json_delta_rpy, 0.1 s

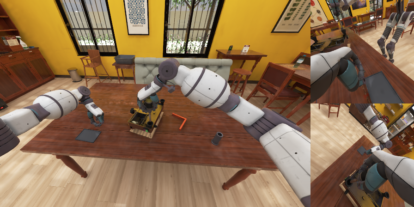R 665 37 274, 11 -8 -99, 1 100 -8, 22, tips 21 31 152, 34 74 153, 8 73 154. L 709 421 72, -33 7 -94, 23 97 -1, 0, tips 25 -49 133, 28 -66 135, 9 -56 79. Base. Head 0 38. Camera 216 0 662, 79 0 -62, 0 -100 0

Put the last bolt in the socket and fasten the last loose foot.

{"right": {"grip": 0.06}, "left": {"position": {"x": 3.4, "y": -3.2, "z": 4.3}, "rotation": {"roll": 0.6, "pitch": 1.3, "yaw": 3.5}}}
